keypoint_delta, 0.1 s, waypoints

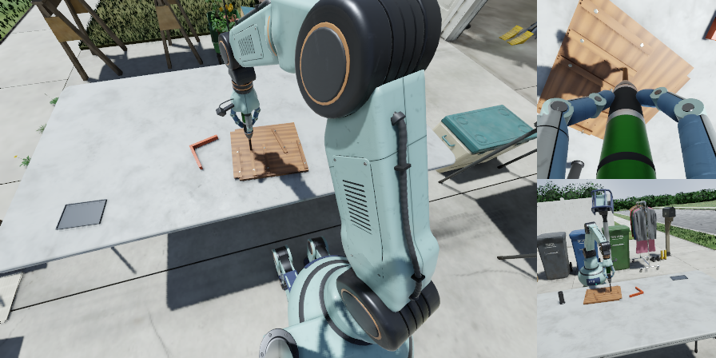R -75 483 480, -1 100 1, -23 -1 97, 27, tips 0 -23 146, 19 9 146, -16 13 146. Base. Head -14 62. Camera 651, 0 88 47, 100 0 0

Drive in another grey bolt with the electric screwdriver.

R500512501497500512503500484t500530483i466480474m531478475 B500500500 E499499
